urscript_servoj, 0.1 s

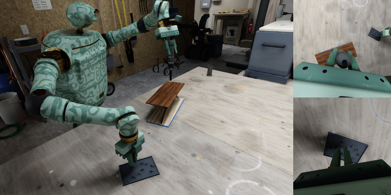R joints 87 58 -91 79 112 -91 71, 545 -417 46, 0 0 -100, 38 92 0, 11. L joints 119 13 -82 68 127 -102 50, 617 13 374, 31 -26 -92, -64 -77 0, 31. Torso joints 255. Base. Camera 782 -847 601, -30 82 -48, 95 31 -6
servoj([1.5189, 1.0133, -1.5810, 1.3760, 1.9521, -1.5806, 1.2353]) # right
rq_move(230) # right
servoj([2.0797, 0.2276, -1.4249, 1.1914, 2.2104, -1.7843, 0.8651]) # left
rq_move(183) # left
set_torso([0.255])
set_base([0.000, 0.000, 0.0000])

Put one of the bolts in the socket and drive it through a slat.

servoj([1.4961, 1.0057, -1.5809, 1.3640, 1.9341, -1.5533, 1.2220]) # right
rq_move(207) # right
servoj([2.0812, 0.2277, -1.4245, 1.1910, 2.2123, -1.7857, 0.8656]) # left
rq_move(255) # left
